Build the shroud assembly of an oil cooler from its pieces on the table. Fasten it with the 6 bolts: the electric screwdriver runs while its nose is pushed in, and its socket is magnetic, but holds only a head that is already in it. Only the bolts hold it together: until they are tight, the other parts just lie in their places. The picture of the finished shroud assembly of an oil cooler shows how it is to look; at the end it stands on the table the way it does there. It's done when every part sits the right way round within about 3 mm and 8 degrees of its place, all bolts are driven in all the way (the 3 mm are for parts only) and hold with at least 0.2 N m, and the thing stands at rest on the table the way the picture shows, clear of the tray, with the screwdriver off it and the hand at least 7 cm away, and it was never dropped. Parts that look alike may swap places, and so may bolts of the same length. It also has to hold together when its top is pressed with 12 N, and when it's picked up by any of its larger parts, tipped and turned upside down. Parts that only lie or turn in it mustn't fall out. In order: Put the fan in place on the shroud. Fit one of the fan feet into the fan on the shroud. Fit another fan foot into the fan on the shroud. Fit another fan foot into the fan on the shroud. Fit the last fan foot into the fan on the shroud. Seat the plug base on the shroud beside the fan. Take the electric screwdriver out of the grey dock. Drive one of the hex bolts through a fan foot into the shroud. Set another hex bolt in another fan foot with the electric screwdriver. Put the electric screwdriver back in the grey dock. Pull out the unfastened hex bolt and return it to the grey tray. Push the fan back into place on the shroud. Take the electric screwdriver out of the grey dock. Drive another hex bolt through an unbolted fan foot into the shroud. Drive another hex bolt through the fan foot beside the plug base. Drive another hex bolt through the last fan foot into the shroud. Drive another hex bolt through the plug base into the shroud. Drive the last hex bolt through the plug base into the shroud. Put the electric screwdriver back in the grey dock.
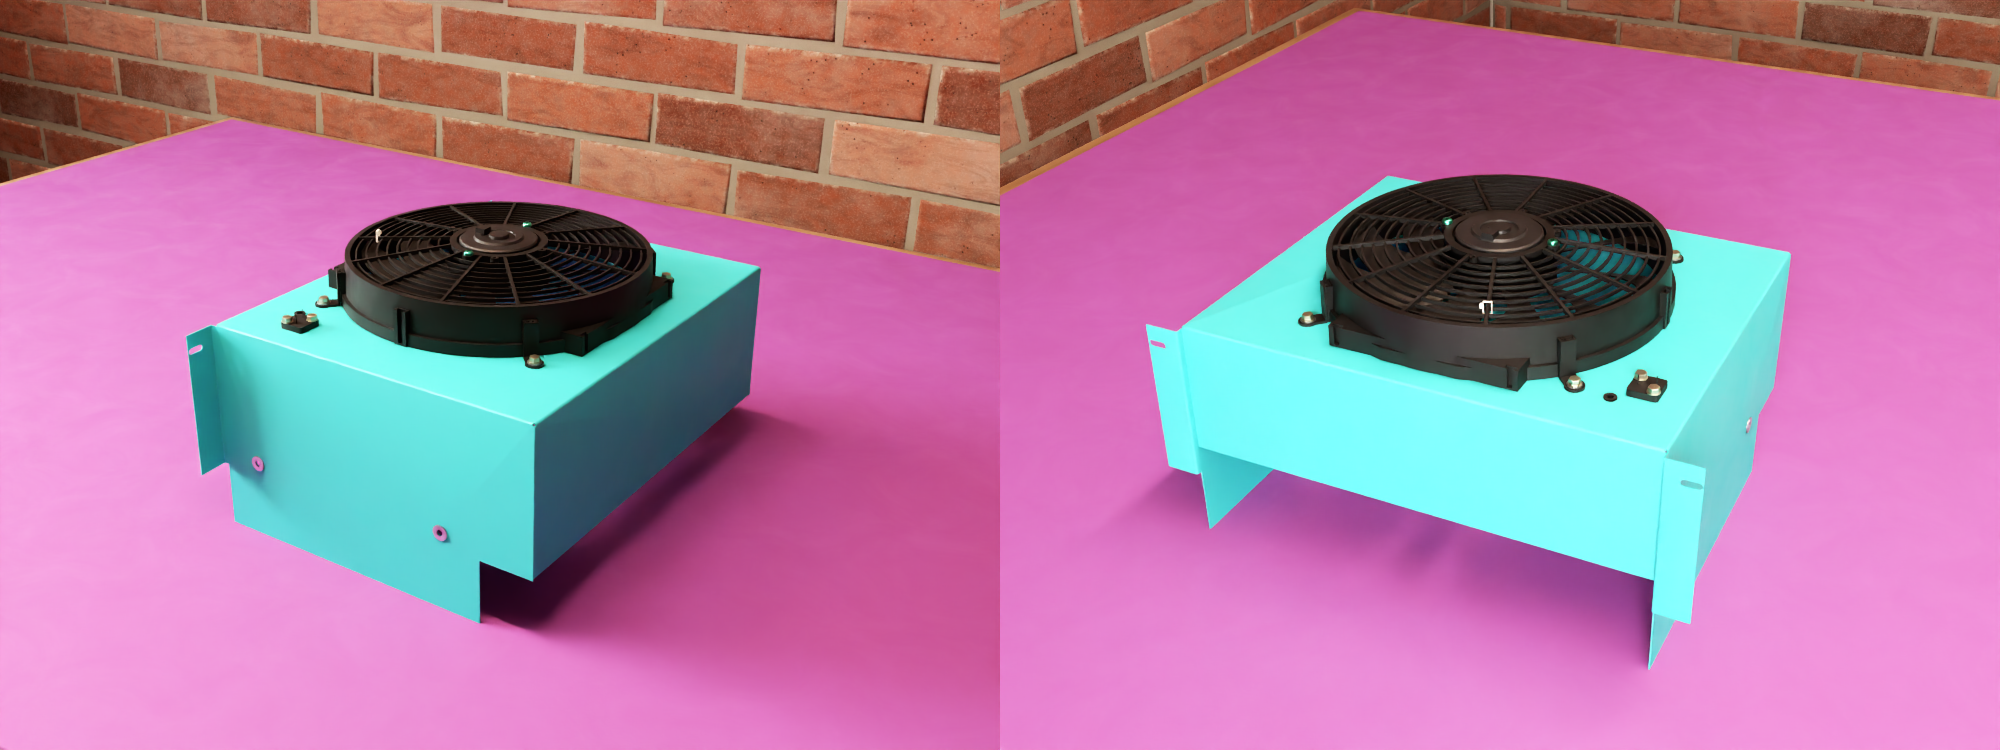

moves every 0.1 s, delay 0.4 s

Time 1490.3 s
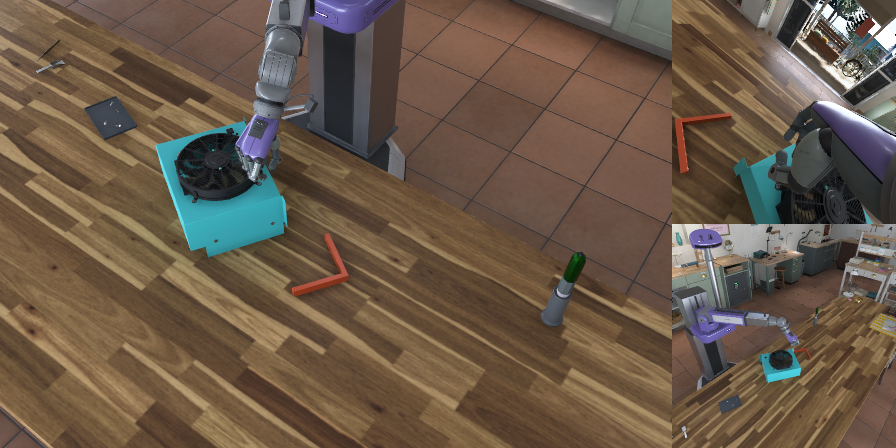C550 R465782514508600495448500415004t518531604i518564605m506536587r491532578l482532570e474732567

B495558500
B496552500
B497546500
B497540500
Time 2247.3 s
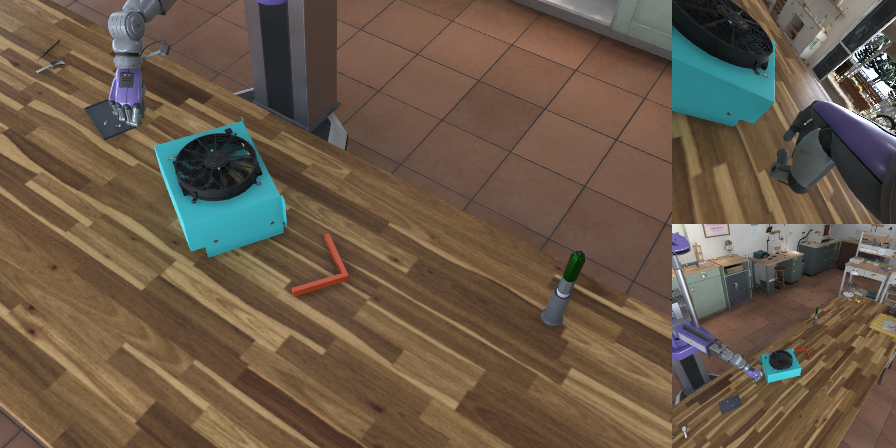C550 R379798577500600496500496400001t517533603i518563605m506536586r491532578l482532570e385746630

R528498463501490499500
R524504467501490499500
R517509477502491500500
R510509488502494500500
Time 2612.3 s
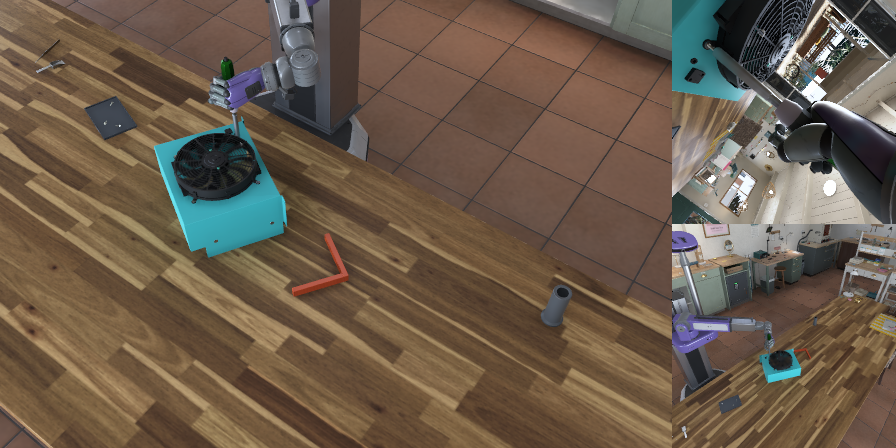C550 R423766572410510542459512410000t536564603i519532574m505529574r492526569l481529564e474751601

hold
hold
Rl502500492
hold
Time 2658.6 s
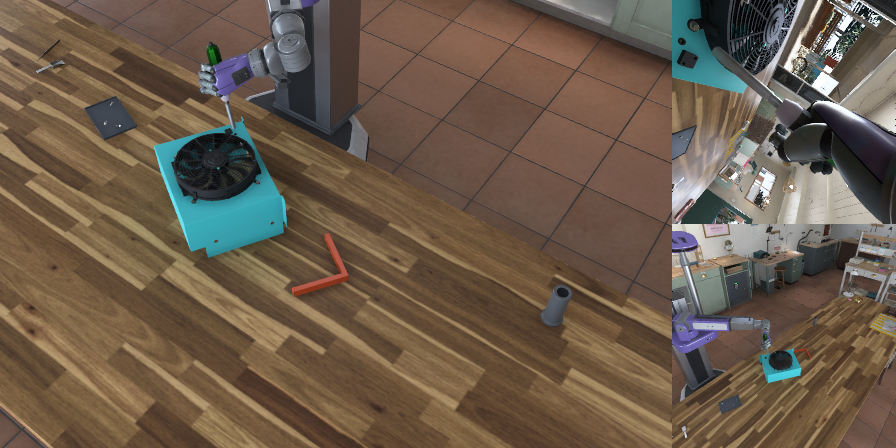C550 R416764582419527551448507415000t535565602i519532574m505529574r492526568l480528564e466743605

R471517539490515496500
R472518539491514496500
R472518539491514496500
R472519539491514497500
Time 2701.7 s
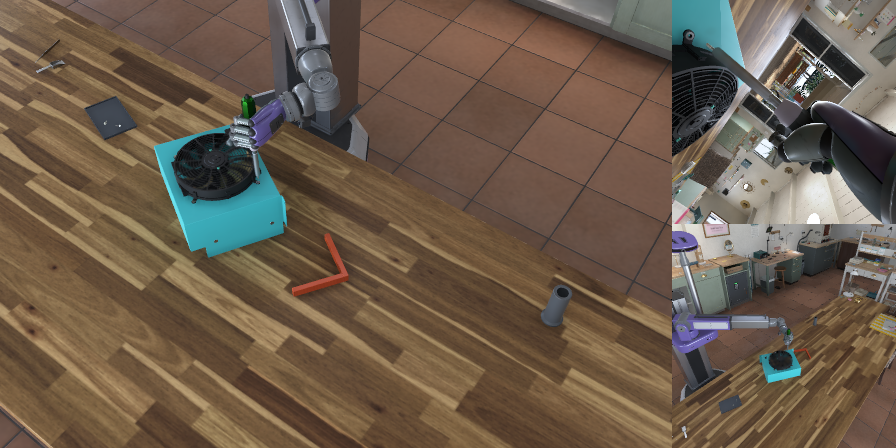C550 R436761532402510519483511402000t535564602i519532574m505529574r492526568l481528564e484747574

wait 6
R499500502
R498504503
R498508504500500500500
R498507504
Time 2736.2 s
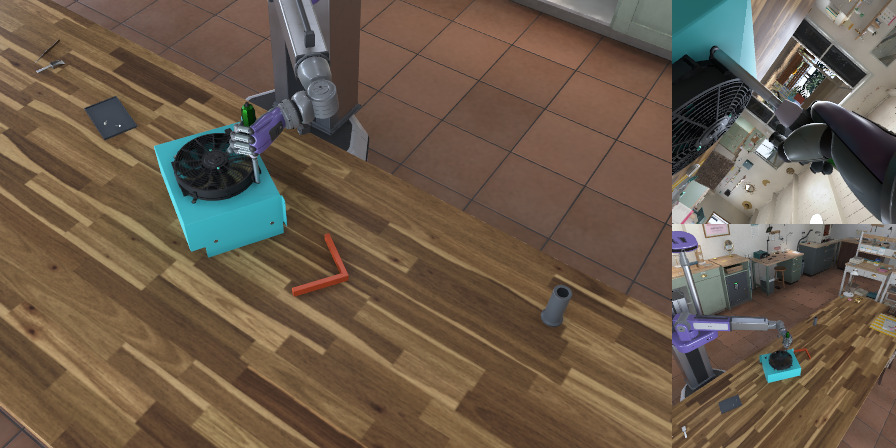C550 R436768534402511519483511402000t535564602i519532574m505529574r491526568l480528564e483753576

Rl502501493
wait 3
Rl503500493
hold
R499501499
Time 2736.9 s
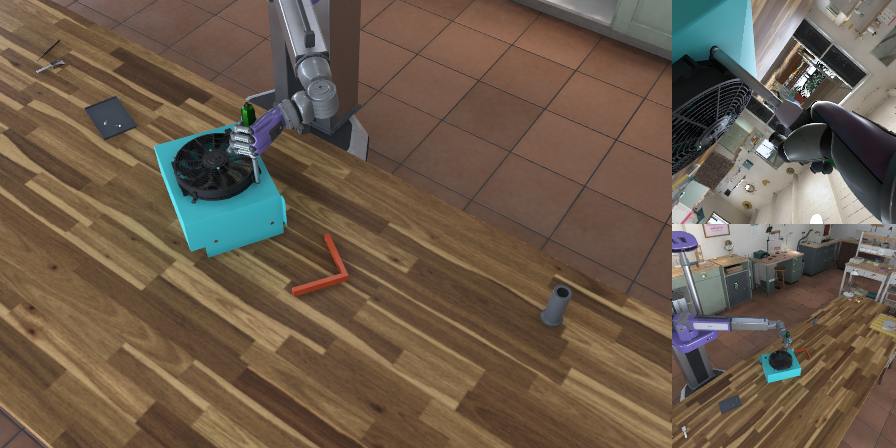C550 R436768534402511519483511402000t535564602i519532574m505529574r491526568l480529564e483753576

R498501498
R498501497
R498500497
hold
hold
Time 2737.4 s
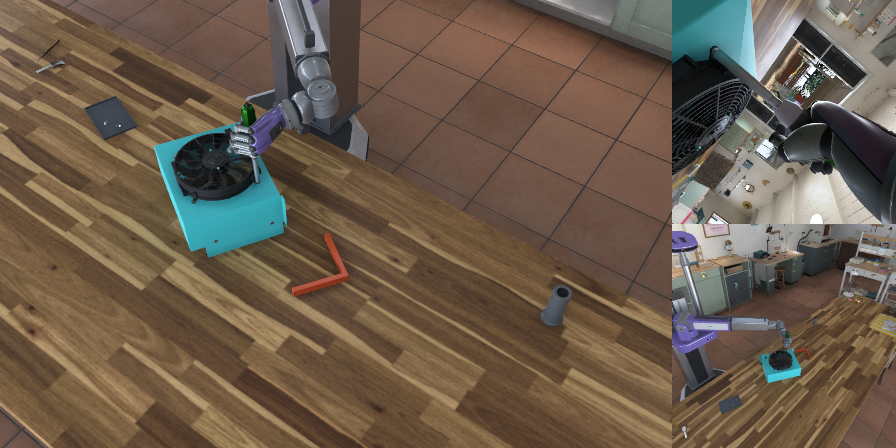C550 R436768533402511519483511402000t535564602i519532574m505529574r491526568l480528564e483753575

R499501501500500501500
Rt498502499
hold
Rt498503498
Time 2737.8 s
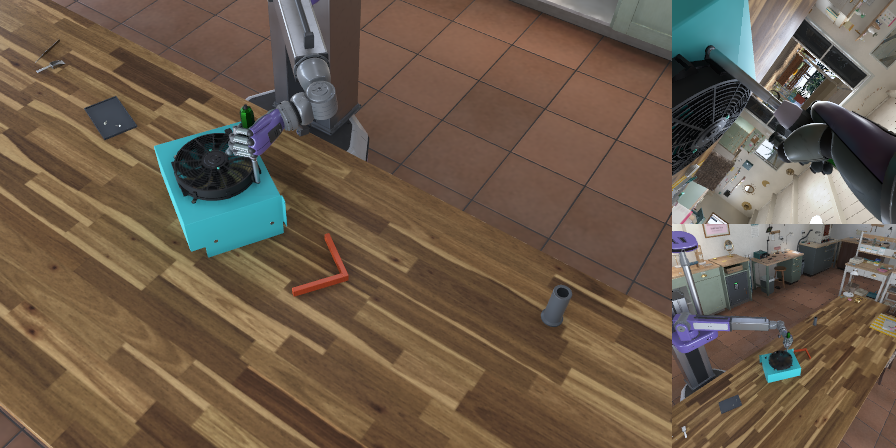C550 R435768532402511518483512402000t535564603i519532574m505529574r491526568l480528564e483753574

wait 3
Rt498503498
hold
hold
Rt498503499
hold
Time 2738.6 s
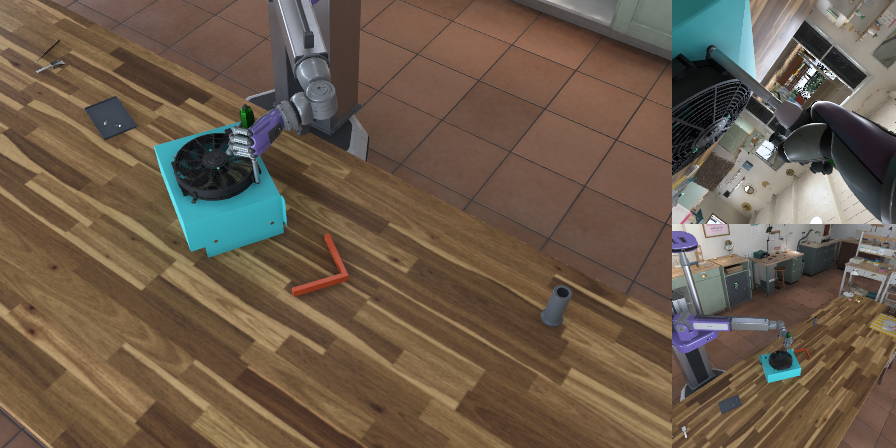C550 R435768532402511518483512402000t535565602i519532574m505529574r491526568l480528564e483753574

hold
hold
hold
hold
hold
hold
hold
Rt498504498
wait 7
R499501500
R498501499
R498501498
hold
hold
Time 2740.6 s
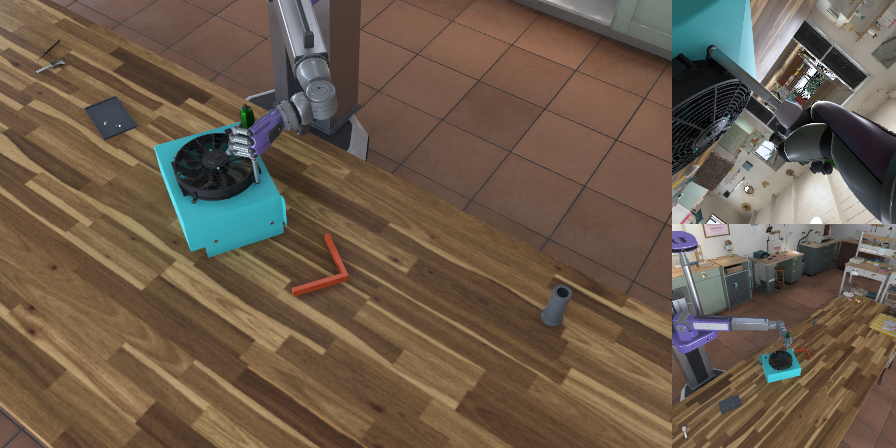C550 R435768532402511518483512402000t535565602i519532574m505529574r491526568l480528564e483753574

hold
hold
hold
R499502500t497503497
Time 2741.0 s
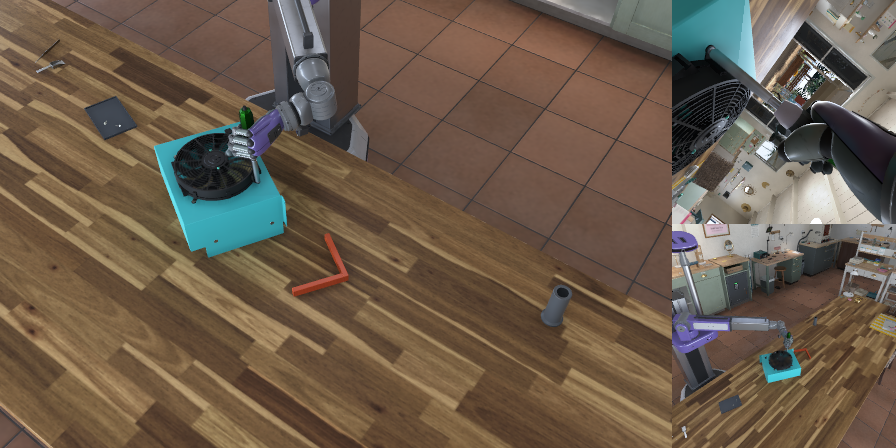C550 R435768532402511518484513402000t535565602i519532574m505529574r491526568l480528564e483753574

hold
hold
Rt498503498
hold
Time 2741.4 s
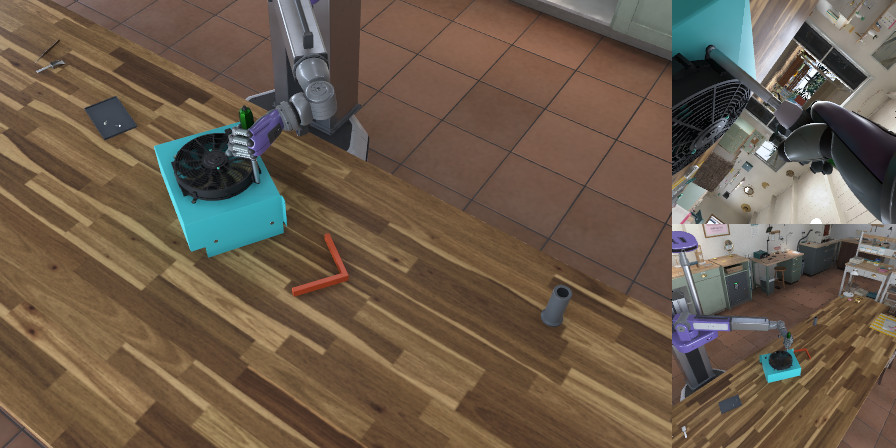C550 R435768532402511518484513402000t534565602i519532574m505529574r491526568l480528564e483753574

Rt499503499
hold
R498502500
Rt498503499
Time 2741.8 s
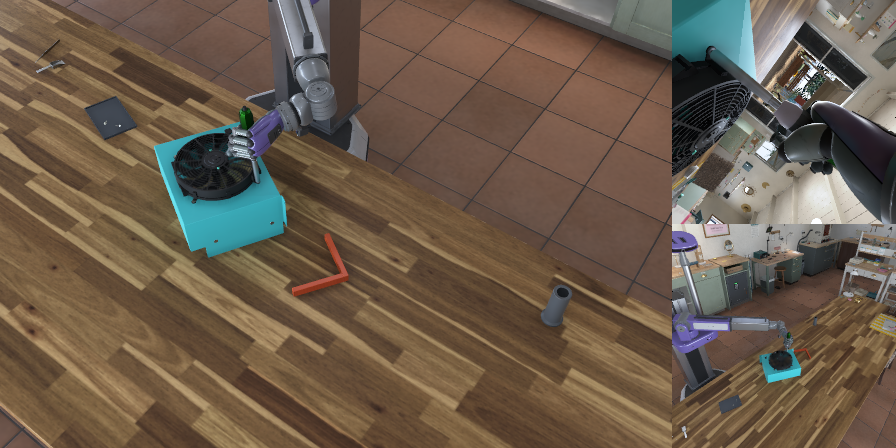C550 R435768532402512518484513402000t534566601i519532574m505529574r491526568l480528564e483753574

hold
hold
R499502500
Rt499504498
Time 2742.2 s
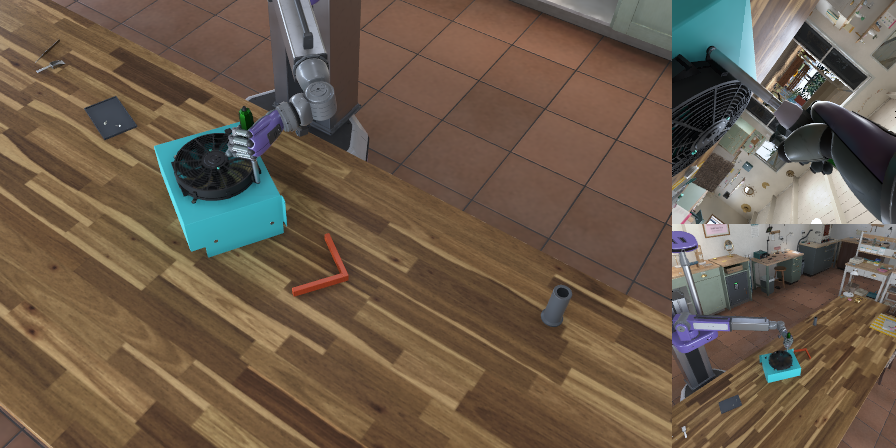C550 R435769532402512518484513402000t534565602i519532574m505529574r491526568l480528564e482753574

hold
hold
R499502500
hold
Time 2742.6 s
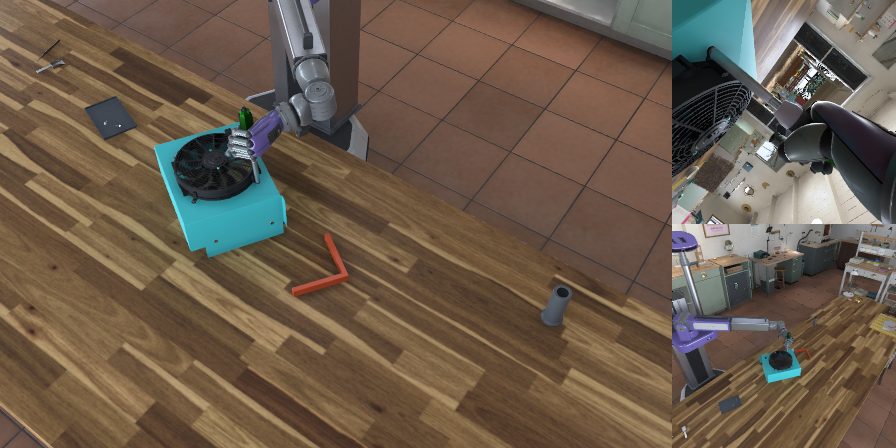C550 R435769532402512518484513402000t534565602i519532574m505529574r491526568l480528564e482754574

hold
Rt498504497
R499502500
hold
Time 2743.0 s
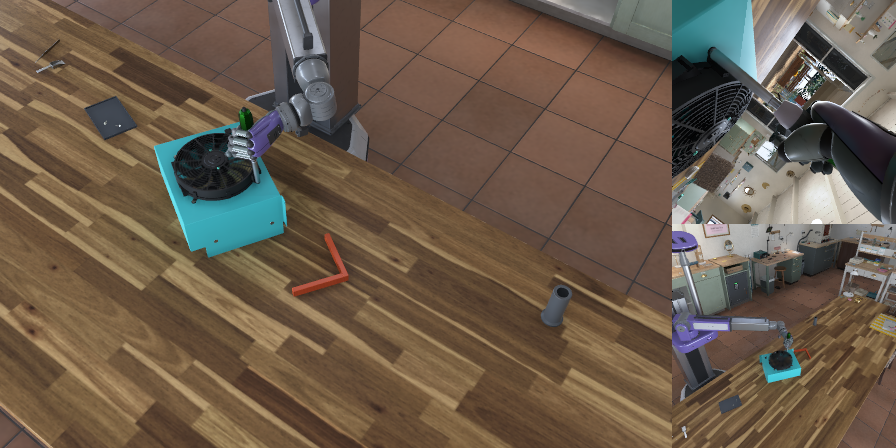C550 R435769532402512518484513402000t535565602i519532574m505529574r491526568l480528564e482754574

hold
Rl502500493
hold
Rl502500492
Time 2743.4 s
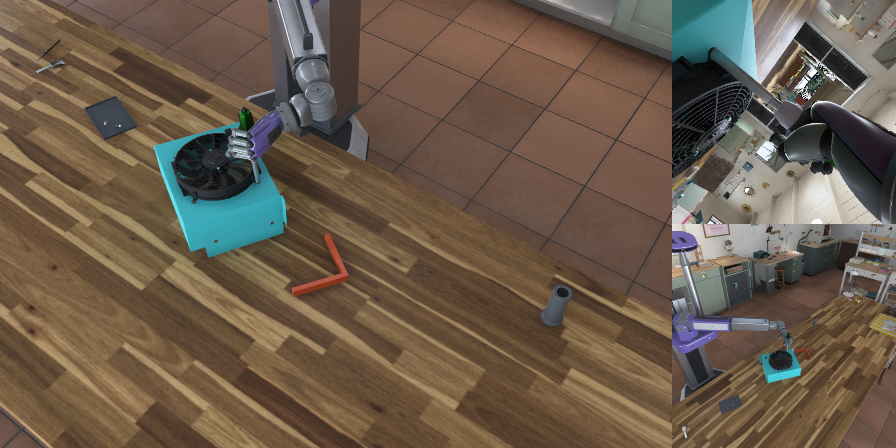C550 R435769532402512518484513402000t534565602i519532574m505529574r491526568l480529565e482754574

hold
hold
Rl503500492
Rl503500491
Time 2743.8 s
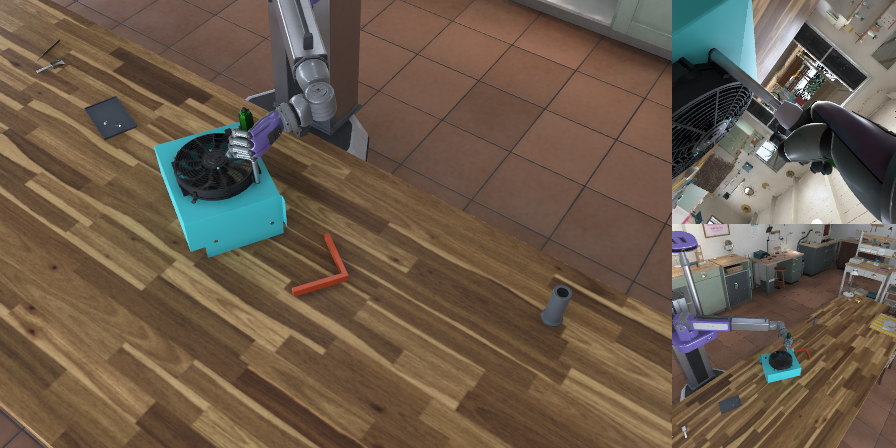C550 R435769532402512518484513402000t534566601i519532574m505529574r491526568l480528565e482754574

hold
Rt499503499l502500491
hold
R499501501
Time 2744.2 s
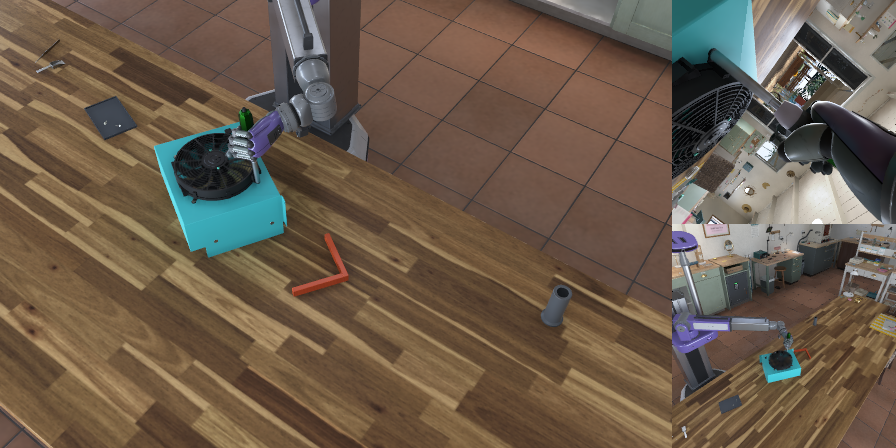C550 R435769532402512518484513402000t534566601i519532574m505529574r491526568l480528565e482754574

R500499503
R501497504
R501495505
R501493505t499503498
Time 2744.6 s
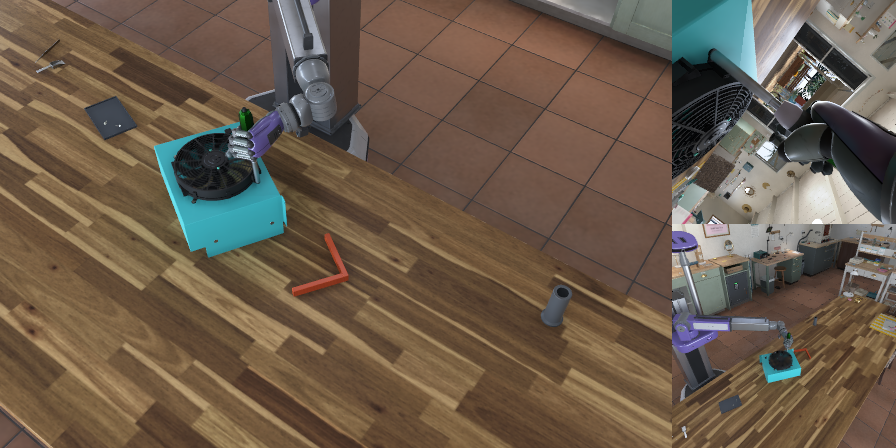C550 R435769532402512518484513402000t535565602i519532574m505529574r491526568l479528565e482754574

R500488503
R500484502t499500500l502501491
R500488502
Rt499500500
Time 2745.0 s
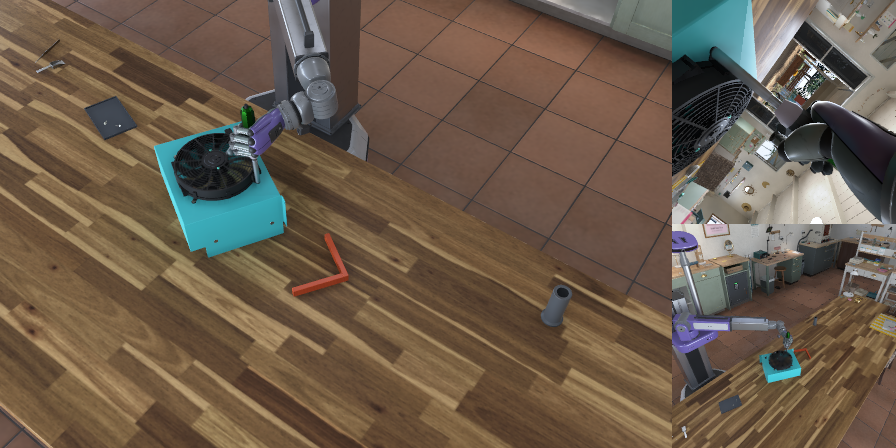C550 R436768533402511518483512402000t535566602i519532574m505529574r491526568l480528564e483753576

hold
hold
hold
hold
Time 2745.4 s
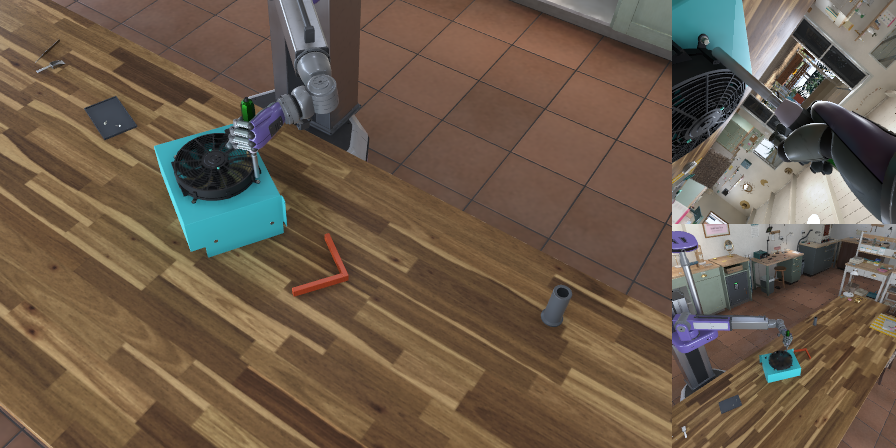C550 R436764533402510518483512402000t535565602i519532574m505529574r492526568l481528564e483750576

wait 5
Rl502502492
hold
hold
Rl501501491
hold
hold
hold
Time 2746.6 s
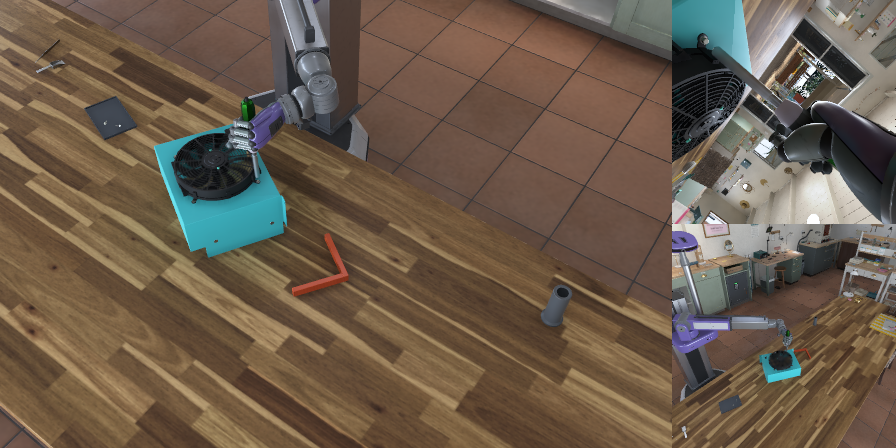C550 R436764533402510519483512402000t535565602i519532574m505529574r492526568l481529565e483750576

hold
Rl502501491
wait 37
Rl501501491
hold
hold
hold
hold
hold
hold
hold
hold
hold
hold
hold
hold
hold
hold
hold
hold
hold
hold
hold
hold
Rl502501490
hold
hold
hold
hold
Rl501501491
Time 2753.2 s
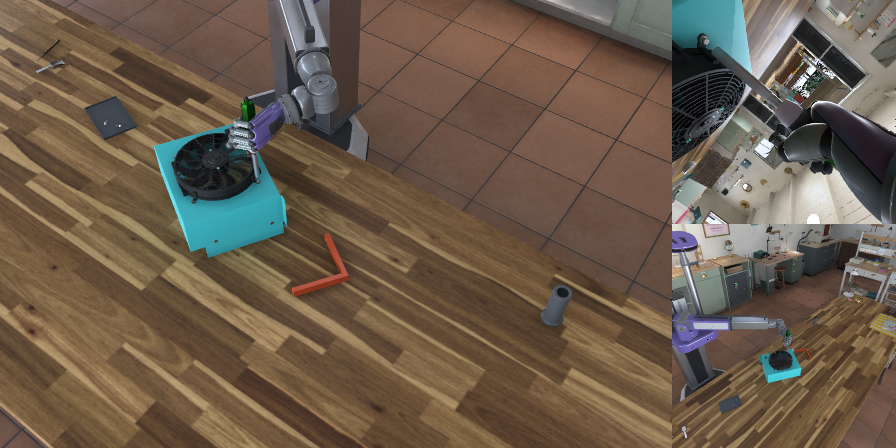C550 R436764533402510519483512402000t535565602i519532574m505529574r492526568l481528564e483750576

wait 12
Rl502502491
hold
hold
hold
hold
Rl501501491
hold
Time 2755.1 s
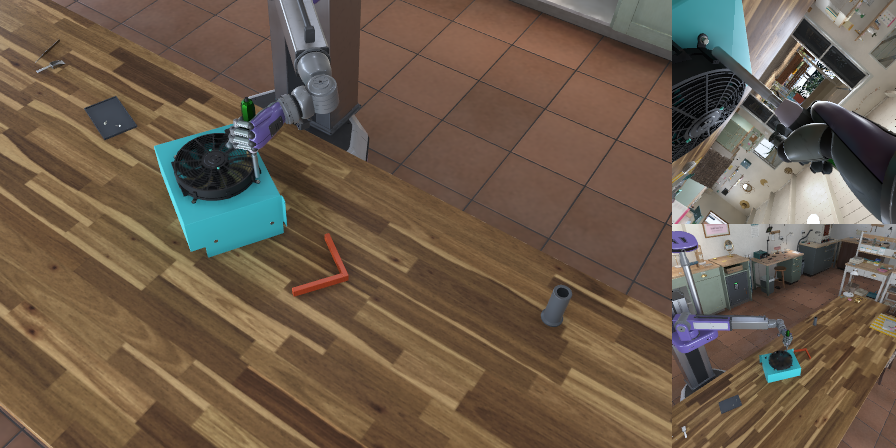C550 R436764533402510519483512402000t535565602i519532574m505529574r492526568l481528564e483750576

hold
hold
hold
hold
Rl502501491
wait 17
R499497502501499498500
R497495503503498495500
R493492505506496491500
R488491507509495487500
R484491510511494486500
R478493513512493485500
R472495516512492486500
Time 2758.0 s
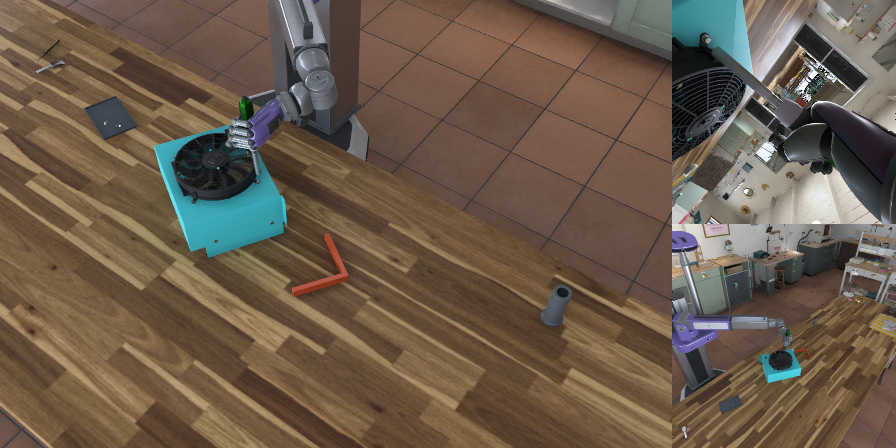C550 R434763534402515516486518403000t535565602i519532574m505529574r492526568l481528564e481746577

R465498518513492487500
R460502520513491488500
R455508522512491490500
R453511523510491492500
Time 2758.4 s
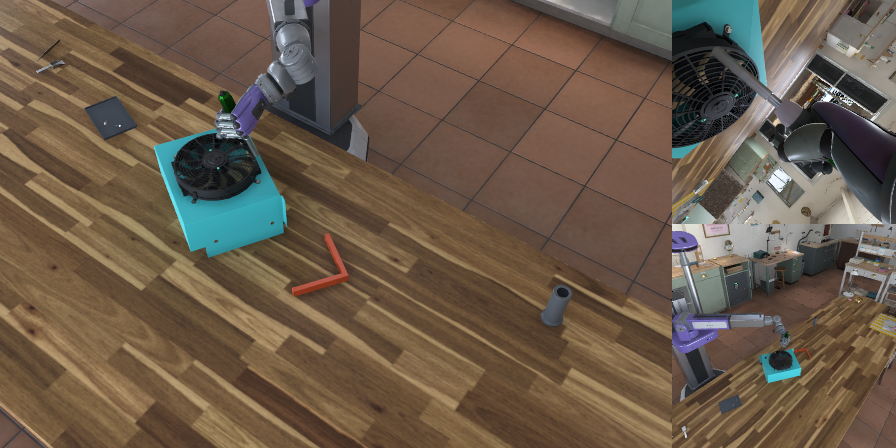C550 R426762539406531511501536407000t535565602i519532574m505529574r492526568l481528564e468733583

R453513523509492494500
R453515523508493496500
R454518522507493497500
R455519521506493497500
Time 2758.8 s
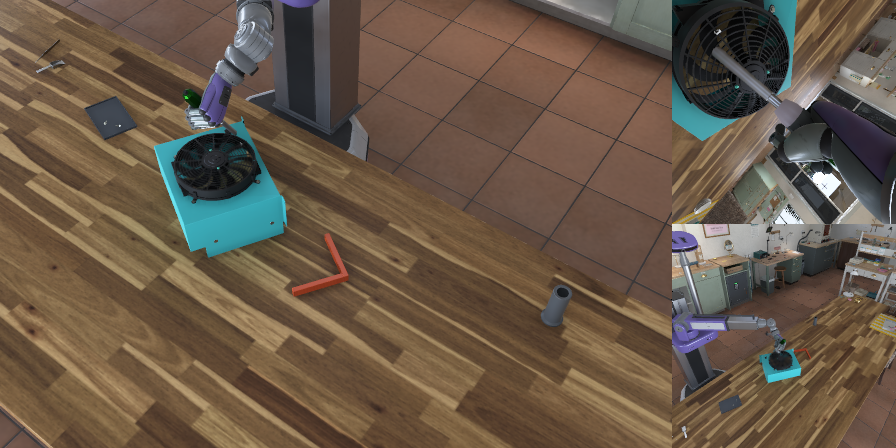C550 R408765547410542505519550416000t535565602i519532574m505529574r492526568l481528564e447729591

R455520521506493498500
R456521520506493498500
R457522520506493498500
R457523521506494497500
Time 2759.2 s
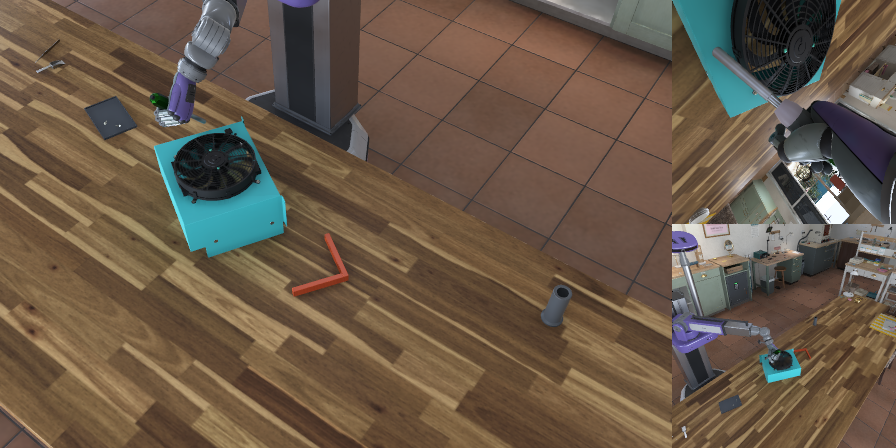C550 R389773556411546500530558424000t535565602i519532574m505529574r492526568l481528564e428733600

R457523521505494497500
R457523520505493498500
R458524519505493498500
R458526519506493498500
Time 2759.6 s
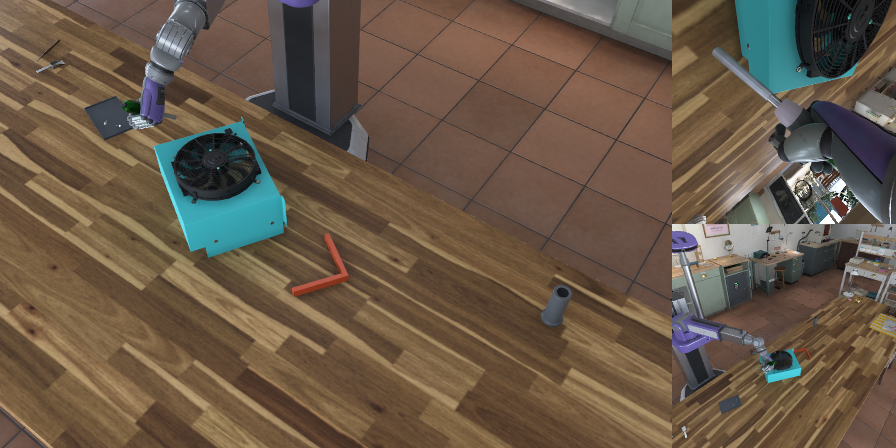C550 R370784564412548496538564433000t535565602i519532574m505529574r492526568l481528564e410739606

R457526520506493497500l502501492
R458527520505493497500
R460528519505492497500
R462531518505491497500
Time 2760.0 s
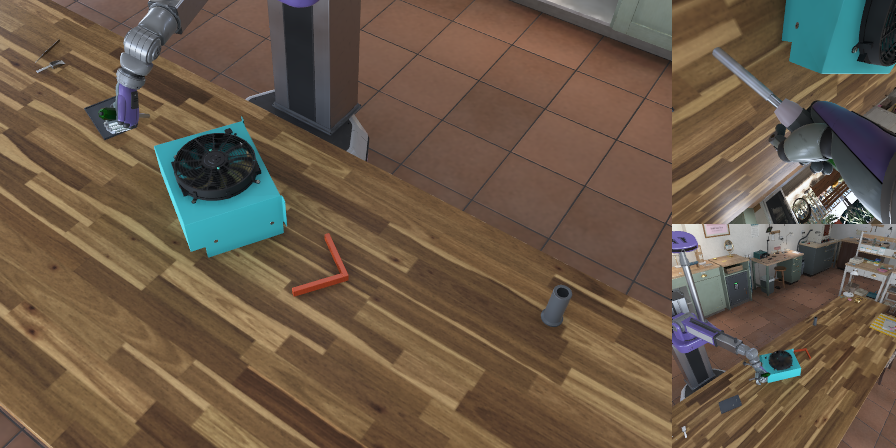C550 R353795571414550491546568443000t535565602i519532574m505529574r492526568l481528564e392747612

R463534517505490496500
R469533515505490496500
R478528511504491496500
R488519507502493497500
